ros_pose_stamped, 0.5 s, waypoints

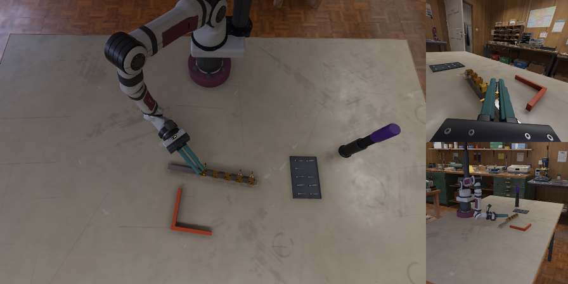R 425 -28 71, 76 64 -9, 65 -76 1, 6. Camera 559 9 781, -30 1 -95, -1 100 1
pose: {position: {x: 0.4251, y: -0.0278, z: 0.0714}, orientation: {x: -0.692, y: -0.257, z: -0.635, w: 0.229}}
gripper: {position: 0.0060}

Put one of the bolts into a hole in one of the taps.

pose: {position: {x: 0.4251, y: -0.0277, z: 0.0642}, orientation: {x: -0.695, y: -0.261, z: -0.630, w: 0.228}}
gripper: {position: 0.0003}
